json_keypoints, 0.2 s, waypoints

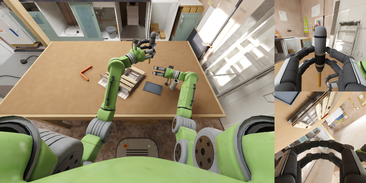R 609 -119 922, 45 88 -15, -66 43 62, 0, tips 18 -6 129, 18 4 129, -18 7 130, -18 -7 130. L 619 -83 1101, 69 -73 0, -73 -69 -1, 23, tips 18 19 146, 18 -20 146, -18 -20 146, -18 19 145. Base. Head 0 58. Camera 102 -1 1431, 53 0 -85, 0 -100 0
{"right": {"points": [555.8, -224.9, 939.3, 616.0, -123.3, 915.7, 602.9, -114.6, 928.1], "thumb": [18.4, -6.3, 129.4], "index": [18.4, 4.4, 129.3], "middle": [-18.4, 6.6, 129.8], "ring": [-18.4, -6.6, 129.8]}, "left": {"points": [536.6, 4.5, 1101.9, 603.3, -97.5, 1101.0, 634.6, -67.9, 1101.6], "thumb": [18.4, 19.1, 145.7], "index": [18.4, -20.1, 145.8], "middle": [-18.4, -19.9, 145.9], "ring": [-18.4, 19.3, 145.1]}, "base": [0.0, 0.0, 0.000], "head": [0.000, 1.011]}

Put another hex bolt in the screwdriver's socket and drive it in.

{"right": {"points": [546.3, -236.0, 936.6, 612.2, -135.4, 930.9, 595.6, -126.1, 936.9], "thumb": [18.4, 0.2, 125.0], "index": [18.4, -5.5, 123.0], "middle": [-18.4, -4.2, 123.0], "ring": [-18.4, 4.0, 123.0]}, "left": {"points": [520.6, -35.4, 1120.7, 591.0, -133.6, 1120.3, 612.0, -114.4, 1120.5], "thumb": [17.9, -11.1, 130.0], "index": [19.4, 24.9, 116.8], "middle": [-17.4, 24.0, 119.0], "ring": [-17.4, -21.7, 121.1]}, "base": [0.0, 0.1, 0.000]}
